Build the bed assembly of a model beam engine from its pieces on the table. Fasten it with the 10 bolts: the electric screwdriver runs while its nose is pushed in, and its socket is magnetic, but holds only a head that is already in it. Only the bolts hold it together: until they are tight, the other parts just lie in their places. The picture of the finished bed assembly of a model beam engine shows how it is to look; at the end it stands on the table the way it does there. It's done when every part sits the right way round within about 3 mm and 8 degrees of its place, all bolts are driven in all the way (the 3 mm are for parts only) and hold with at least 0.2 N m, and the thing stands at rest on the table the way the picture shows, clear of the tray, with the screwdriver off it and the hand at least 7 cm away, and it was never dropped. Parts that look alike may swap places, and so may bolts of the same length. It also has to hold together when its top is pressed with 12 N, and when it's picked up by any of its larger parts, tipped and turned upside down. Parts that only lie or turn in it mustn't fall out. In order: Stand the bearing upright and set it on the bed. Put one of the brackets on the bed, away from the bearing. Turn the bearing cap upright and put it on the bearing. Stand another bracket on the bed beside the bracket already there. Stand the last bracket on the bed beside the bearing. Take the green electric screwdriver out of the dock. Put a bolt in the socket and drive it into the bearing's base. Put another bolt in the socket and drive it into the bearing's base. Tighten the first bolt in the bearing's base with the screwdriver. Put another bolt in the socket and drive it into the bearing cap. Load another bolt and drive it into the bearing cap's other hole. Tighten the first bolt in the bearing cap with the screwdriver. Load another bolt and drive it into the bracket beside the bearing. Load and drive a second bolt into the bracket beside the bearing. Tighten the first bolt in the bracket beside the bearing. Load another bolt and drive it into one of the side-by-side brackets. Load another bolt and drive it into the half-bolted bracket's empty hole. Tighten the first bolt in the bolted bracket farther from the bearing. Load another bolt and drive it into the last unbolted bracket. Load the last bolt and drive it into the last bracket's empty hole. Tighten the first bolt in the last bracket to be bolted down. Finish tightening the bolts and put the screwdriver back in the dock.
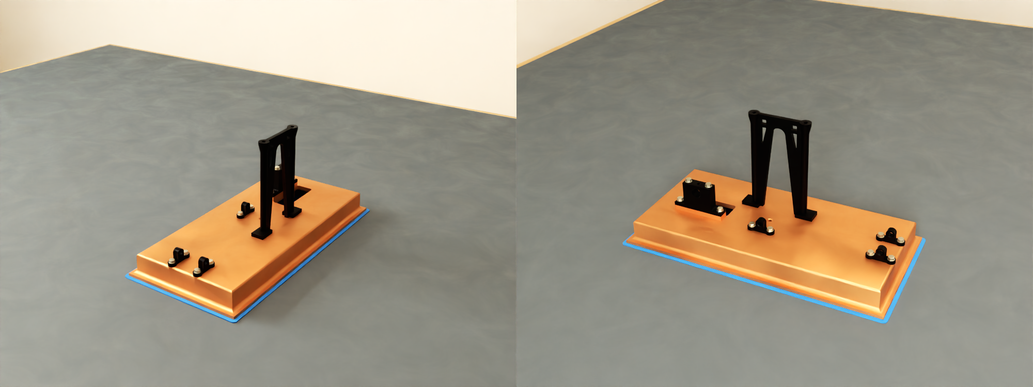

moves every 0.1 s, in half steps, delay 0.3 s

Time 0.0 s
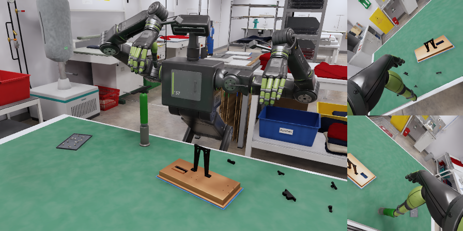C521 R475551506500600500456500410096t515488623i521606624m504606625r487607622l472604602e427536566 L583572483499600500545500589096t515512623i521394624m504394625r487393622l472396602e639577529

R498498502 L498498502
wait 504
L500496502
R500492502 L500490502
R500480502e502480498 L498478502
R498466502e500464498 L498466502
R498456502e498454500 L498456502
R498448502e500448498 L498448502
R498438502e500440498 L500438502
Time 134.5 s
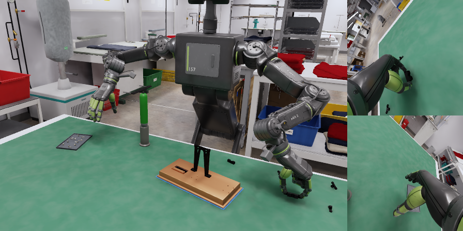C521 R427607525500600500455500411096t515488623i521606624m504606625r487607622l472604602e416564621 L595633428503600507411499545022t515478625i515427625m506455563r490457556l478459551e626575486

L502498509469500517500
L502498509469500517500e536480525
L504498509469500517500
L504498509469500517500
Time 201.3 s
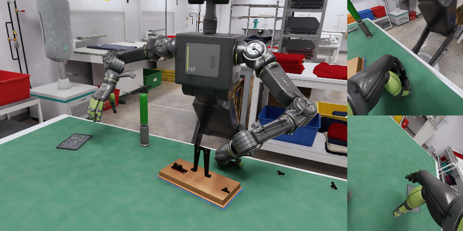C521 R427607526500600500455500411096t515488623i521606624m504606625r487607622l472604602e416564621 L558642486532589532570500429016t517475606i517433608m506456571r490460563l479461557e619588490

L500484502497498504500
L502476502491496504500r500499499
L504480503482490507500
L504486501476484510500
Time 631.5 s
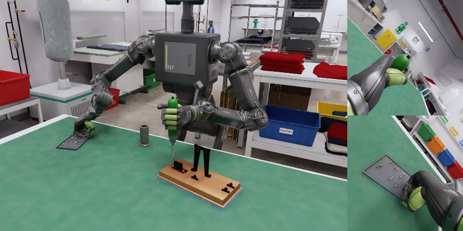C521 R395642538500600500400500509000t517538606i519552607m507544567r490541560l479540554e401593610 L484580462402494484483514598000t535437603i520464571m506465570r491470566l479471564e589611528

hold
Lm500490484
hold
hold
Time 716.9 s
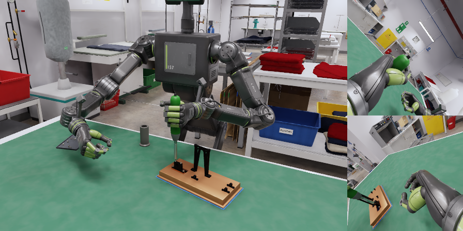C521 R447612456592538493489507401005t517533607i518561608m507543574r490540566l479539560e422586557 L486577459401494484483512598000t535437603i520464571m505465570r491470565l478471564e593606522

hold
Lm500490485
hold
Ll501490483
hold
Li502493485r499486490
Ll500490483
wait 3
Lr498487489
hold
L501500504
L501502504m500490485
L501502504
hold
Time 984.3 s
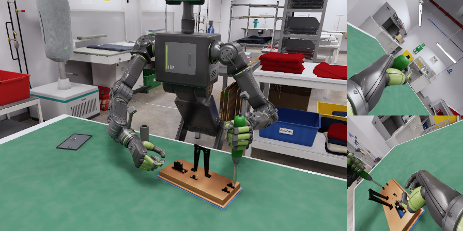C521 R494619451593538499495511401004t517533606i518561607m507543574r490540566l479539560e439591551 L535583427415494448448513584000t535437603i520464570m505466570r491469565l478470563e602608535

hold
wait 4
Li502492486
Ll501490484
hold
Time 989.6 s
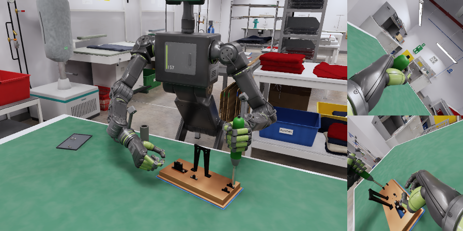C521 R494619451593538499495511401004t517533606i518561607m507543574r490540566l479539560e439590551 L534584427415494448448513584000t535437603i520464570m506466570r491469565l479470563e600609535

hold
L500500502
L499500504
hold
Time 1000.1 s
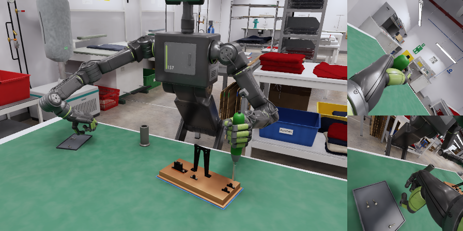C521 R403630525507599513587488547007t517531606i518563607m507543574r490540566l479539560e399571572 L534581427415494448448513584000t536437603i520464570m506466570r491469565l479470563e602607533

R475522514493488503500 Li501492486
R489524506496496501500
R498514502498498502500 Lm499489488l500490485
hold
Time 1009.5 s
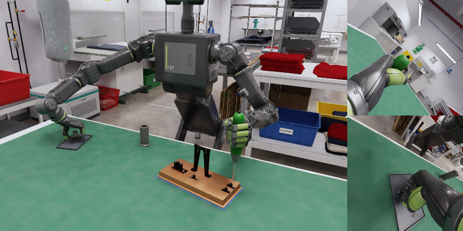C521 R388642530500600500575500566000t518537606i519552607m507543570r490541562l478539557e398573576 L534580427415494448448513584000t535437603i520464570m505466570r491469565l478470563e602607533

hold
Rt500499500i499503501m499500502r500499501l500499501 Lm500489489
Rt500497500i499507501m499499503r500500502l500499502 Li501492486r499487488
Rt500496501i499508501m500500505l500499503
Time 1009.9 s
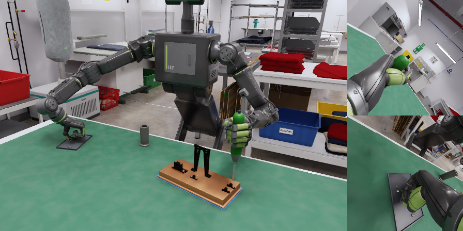C521 R389641530500600500575500566000t518537606i519552607m507543569r490541562l479540556e398573576 L534580427415494448448513584000t536437603i520464570m505466570r491469565l478471563e602607533

Rm500500502r500500502l500500502
Rm500501502l500500502
R500494502r500500502
R500486502r500499501
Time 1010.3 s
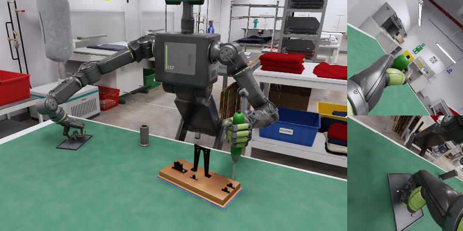C521 R389641530500600500575500566002t518534607i518559608m506543574r490541564l479539559e398573576 L534580427415494448448513584000t536437603i520464570m505466570r491469565l478471563e602607533

R502478500 Lm500489488
R505474497e494484497
R507474493
R510480492
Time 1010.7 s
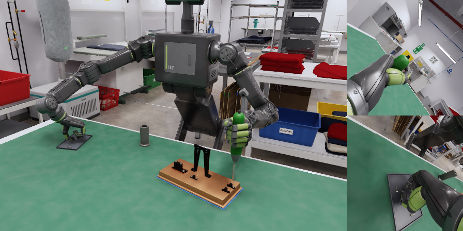C521 R389639530500600500575500566003t518533607i518560608m506544574r491540566l479539560e398572577 L534580427415494448448513584000t536437603i520464570m505466570r491469565l478471563e602607533

R509488496
R504494499
hold
hold
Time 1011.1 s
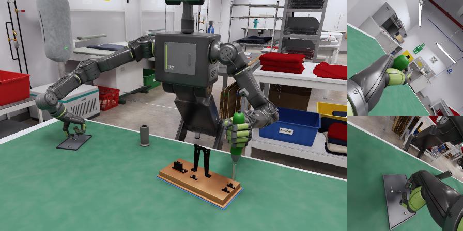C521 R391635528500600500575500566003t518533607i518560608m506544574r491540566l479539560e397569576 L534580427415494448448513584000t536437603i520464570m506466570r491469565l478471563e602607533

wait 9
Li500492486
Lr498487488
hold
Li501492486
hold
Ll501490485
hold
hold
hold
hold
hold
Ll500490485
R500498502500506500500
R500498502500516500500
R499498504500526500500
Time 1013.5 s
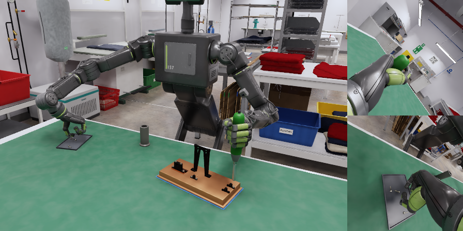C521 R391635528500600500575500566003t518533607i518560608m506544574r491540566l479539560e397569576 L534580427415494448448513584000t535437603i520464570m506466570r491469565l479470563e602607533

R499498504500532500500
R497498506500536500500
R497498506498536500500
R499500504498534500500
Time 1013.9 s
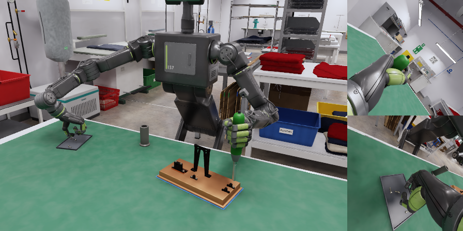C521 R390635528500600500584500554003t518533607i518560608m506544574r491540566l479539560e396570577 L534580427415494448448513584000t535437603i520464570m506466570r491469565l479470563e602607533

R498498502500536500500
R497498504500536500500
R497498504498536500500 Lr499487488
R499498504498536500500
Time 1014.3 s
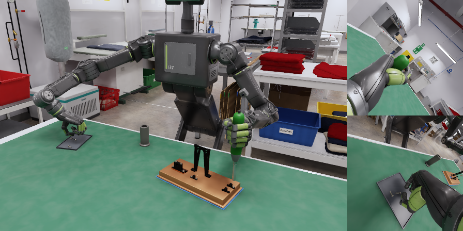C521 R390635528500600500597500526003t518533607i518560608m506544574r491540566l479539560e394571584 L534580427415494448448513584000t535437603i520464570m506466570r491469565l479470563e602607533

R499498504500534500500e490496533
R499498504500534500500
R497498504500536500500
R497500504500536500500 Ll499491485
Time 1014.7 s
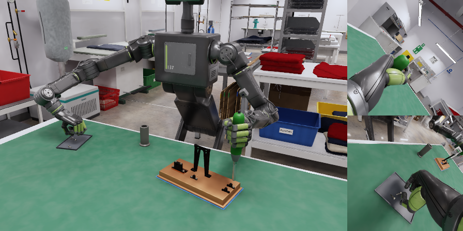C521 R389635529500600500600500502003t518533607i518560608m506544574r491540566l479539560e392572590 L534580427415494448448513584000t535437603i520464570m506466570r491469565l479470563e602607533

R497498504498534500500
R499498504498534500500
R499498504500536500500
R499498504500536500500 Li502492486l500490485
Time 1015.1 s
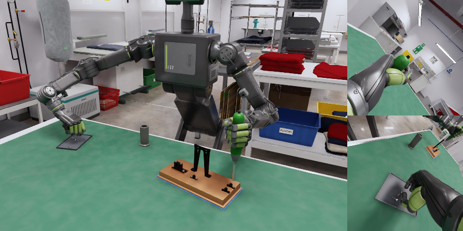C521 R389635529500600500596500472003t518533607i518560608m506544574r491540566l479539560e390572600 L534580427415494448448513584000t535437603i520464570m506466570r491469565l478471563e602607533

R499500504498534500500
R497500504498534502500
R497498504500536502500 Li501492486l501490484
R499496504500536500500
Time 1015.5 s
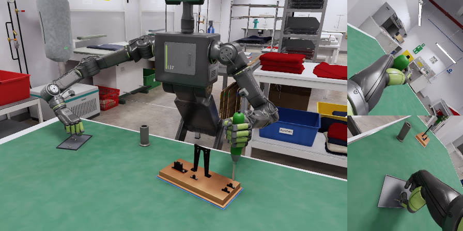C521 R388635529500600500585500447003t518533607i518560608m506544574r491540566l479539560e389571608 L534580427415494448448513584000t536437603i520464570m506466570r491469565l478471563e602607533

R499496504498536500500e497484530
R499498504500534500500
R499500504500534500500
R499500504498536500500
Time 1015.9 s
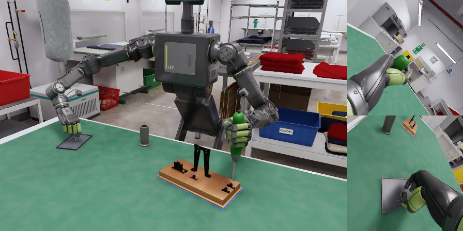C521 R388635530500600500567500426003t518533607i518560608m506544574r491540566l479539560e388568615 L534580427415494448448513584000t536437603i520464570m506466570r491469565l479470563e602607533

R497498506500536500500
R497498504500534500500
R499498504500534502500
R499498504500536502500 Lm500488489
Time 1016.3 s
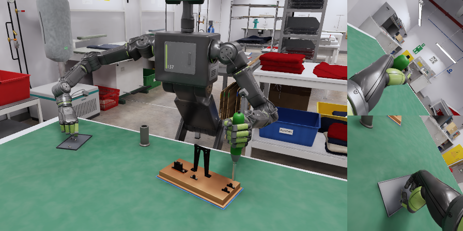C521 R387635530500600500544500410003t518533607i518560608m506544574r491540566l479539560e388566621 L534580427415494448448513584000t536437603i520464570m506466570r491469565l479470563e602607533

R500498502500536500500
R497500504500536500500
R497498504500536500500
R500498502500536500500 Lr498487488
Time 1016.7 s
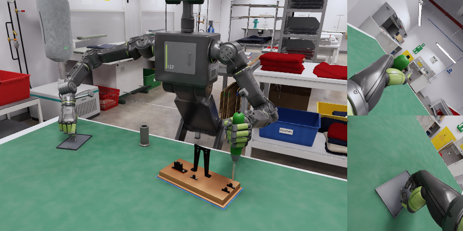C521 R387635531500600500522501402003t518533607i518560608m506544574r491540566l479539560e388564624 L534580427415494448448513584000t536437603i520464570m506465570r491469565l479470563e602607533

R499498504500536500500
R499498504500536500500
R499498504500536500500 Lm499489488
R500498502498536500500 Ll500490485
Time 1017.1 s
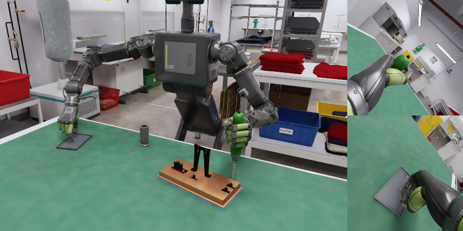C521 R386636531500600501492501400003t518533607i518560608m506544574r491540566l479539560e388562627 L534580427415494448448513584000t536437603i520464570m506465570r491469565l479470563e602607533

R497498504500536500500
R497496504500536500500e499504494 Li501492486
R497498504500536502500
R498498502500534502500
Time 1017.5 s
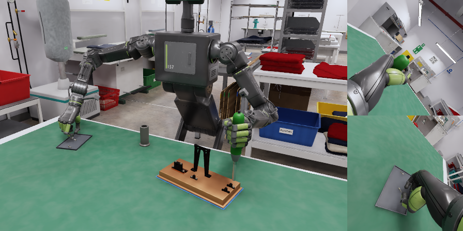C521 R386636532500600501465501406003t518533607i518560608m506544574r491540566l479539560e389564627 L534580427415494448448513584000t536437603i520464570m505466570r491469565l479470563e602607533

R502498502500532500500 Lm500489488
R500498502500528500500
R499498504500522500500
R501498504500512500500
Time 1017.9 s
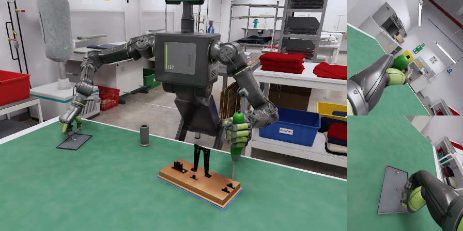C521 R385636532500600500442500419003t518533607i518560608m506544574r491540566l479539560e389566625 L534580427415494448448513584000t536437603i520464570m505466570r491469565l479470563e602607533

R502498502500504500500
hold
hold
hold
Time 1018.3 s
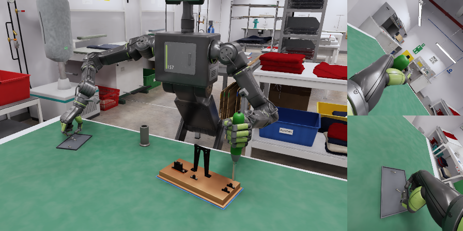C521 R385636532500600500433500425003t518533607i518560608m506544574r491540566l479539560e389567624 L534580427415494448448513584000t536437603i520464570m505466570r491469565l479470563e602607533

Li500492486
hold
hold
Li501492486
hold
hold
Lm500489488
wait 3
R504504499500498500500
R509510496500496500500 Lr499487489l499491484
R511516494498494500500
R509518496498494502500
R504516499
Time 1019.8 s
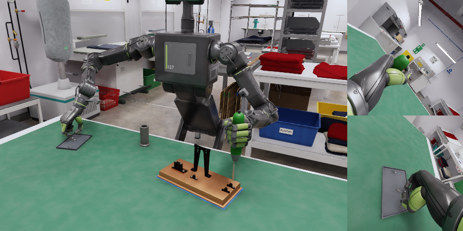C521 R386637532500600501434501425003t518533607i518560608m506544574r491540566l479539560e389568624 L534580427415494448448513584000t535437603i520464570m505466570r491469565l479470563e602607533

R502510500 Ll500490485
Lr499487488
R502500502 Ll501490484
hold
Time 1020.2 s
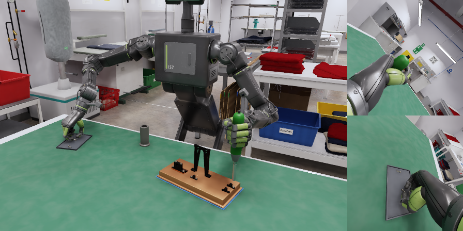C521 R387641530500600500437500423003t518533607i518560608m506544574r491540566l479539560e390570623 L534580427415494448448513584000t535437603i520464570m505466570r491469566l478471563e602607533

Li501492486
hold
R500500502
R500502502
R500504502
Rt500505500i500495500 Lr498488488
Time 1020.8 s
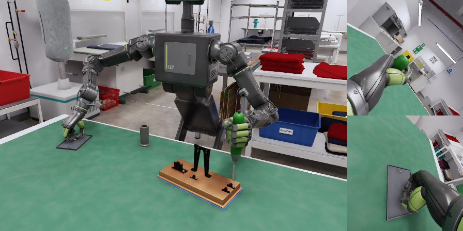C521 R387641530500600500437500423003t518533607i518560608m506544574r491540566l479539560e390570623 L534580427415494448448513584000t535437603i520464570m505466570r491469565l479470563e602607533

R502502500
Ri501495500
Ri501495500
Rt500501500i501495500
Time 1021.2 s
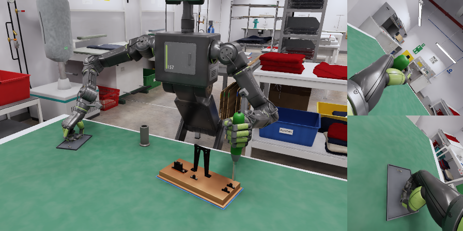C521 R387642530499600500437499423000t517537607i518557608m506544574r491540566l479539560e390571623 L534580427415494448448513584000t535437603i520464570m505466570r491469565l478470563e602607533

R501504504t500501500
Rt500499499i499500500
Rt500502498i500498499m500500499r500501499l500500499
Rm500500497r500500497l500500497 Li502492486
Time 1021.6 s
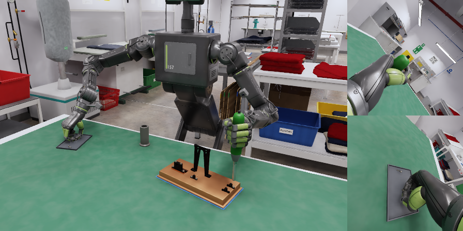C521 R387642530499600499437499423000t518538607i520552608m506544574r491540566l479539560e390571622 L534580427415494448448513584000t535437603i520464570m505466570r491469565l478470563e602607533

hold
Rm500500497r500500497
Rm500500497r500500497l501501498 Li501492486
Rm500500497l501501498 Lm500488489
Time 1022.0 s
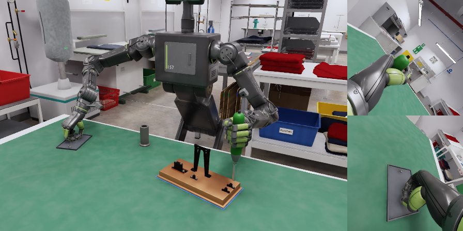C521 R387642530500600499437499423000t517538606i519552607m506544572r491540563l479539557e390571623 L534580427415494448448513584000t536437603i520464570m505466570r491469565l479471563e602607533

Rm500500497r499501498l500501498
Rm500500497l500501498
Rr499501499
Rr500501499
Ri500498499
Lm500489488
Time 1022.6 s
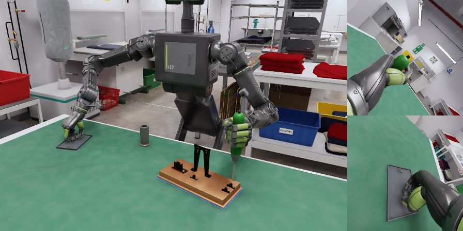C521 R387642530500600499437499423000t517538606i519552607m506544567r490541560l479541554e390571623 L534580427415494448448513584000t536437603i520464570m506465570r491469565l479470563e602607533

hold
hold
hold
hold
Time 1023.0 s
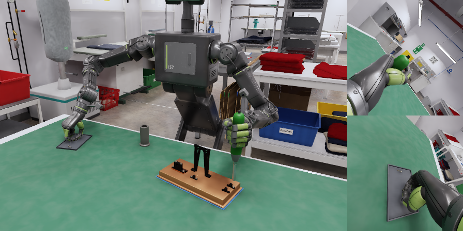C521 R387642530500600499437499423000t517538606i519552607m506544566r490542559l479541554e390571623 L534580427415494448448513584000t536437603i520464570m506466570r491469565l478470563e602607533

Li501492486
hold
Lr499487488
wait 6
Ll500490485
hold
hold
hold
Rt500502500
hold
hold
hold
hold
Li500492486
hold
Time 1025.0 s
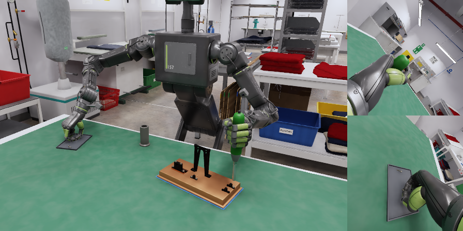C521 R387642530500600499437499423000t517539606i519552607m506544566r490542559l479541554e390571623 L534580427415494448448513584000t535437603i520464570m506466570r491469565l478470563e602607533

hold
Li501492486
hold
hold
hold
Lr498488488
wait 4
R502500502 L500494502l500490484
R504484503500498498500t500501500 L497480506
R508466499499498494500m500500501r500500501l500499501 L492460511500502498500
R525454494495496483500t500499500i500499500m500500502r500500502 L483436515500504498500
R545454488491492472500m500500503l500499502 L478418518500504498500m499489488
R554456481490490468500m500500503r500499502l501500502 L476410520500504500500e531444453
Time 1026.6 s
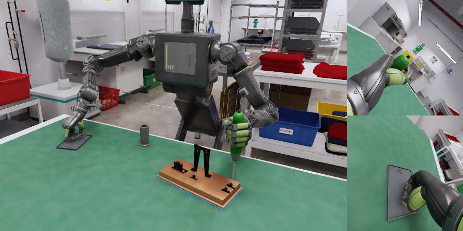C521 R388641530500600500437500422000t518539606i519552607m506544566r490542559l479541554e390570623 L534579427415494448448513584000t535437603i520464570m506466570r491469565l478470563e602606533

R554462481490490466500t500502499r500499502 L476406522500504498500
R554466481490490466500m500500502 L473406524500506498500
R554466481490488466500 L469410525500506498500
R556468482490488466500t500501500 L457418533500508498500e497454451
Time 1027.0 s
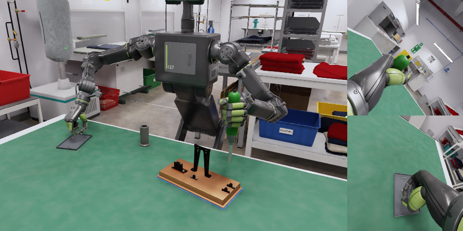C521 R398630527522597494443508418000t517538606i519551607m506544569r490541562l479540556e389566624 L528561431413493451450513586000t535437603i520464570m505466570r491469565l478470563e609594522

R554472481490490466500l500499501 L446430541500510498500m500489488
R550474481490490466500 L436452549500510498500e471484458
R548476480490490466500 L428472558500512498500r499487488
R551480479490490466500 L426486562500514498500
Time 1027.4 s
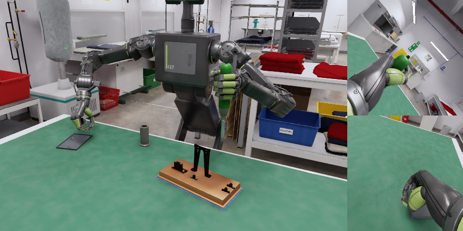C521 R411623522547588490453515413000t517538606i519552608m507544571r490540563l479540556e389566623 L520542438411494455455513588000t535437603i520464570m505466570r491469565l478470563e608586512

R553482479488490465500 L424494561500514500500e445518476
R553482479488492465500 L424498559500514500500
R551482477490492466500 L426498560500514498500
R551484477490490466500 L428498560500514498500e437516480
